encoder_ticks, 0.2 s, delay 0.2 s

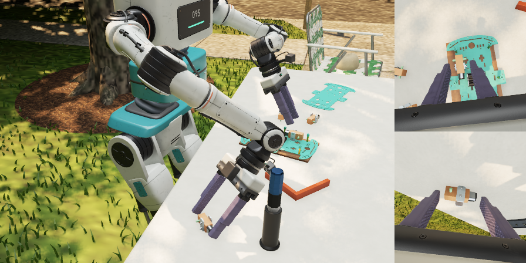R joints 89 38 -126 81 -93 93 -11, 402 -412 27, -38 -52 -76, 81 -59 0, 85. L joints 58 35 -76 124 -144 94 78, 453 110 95, 49 -1 -87, -2 -100 0, 40. Torso joints 352. Base. Camera 742 -1046 658, -44 77 -47, 87 49 -1
3061,2482,611,2965,995,3105,1926,85,2704,2450,1183,3461,411,3123,2938,40,352,0,0,2048

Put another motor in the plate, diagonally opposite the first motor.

3061,2482,611,2965,995,3105,1926,48,2704,2450,1183,3461,411,3123,2938,40,352,0,0,2048
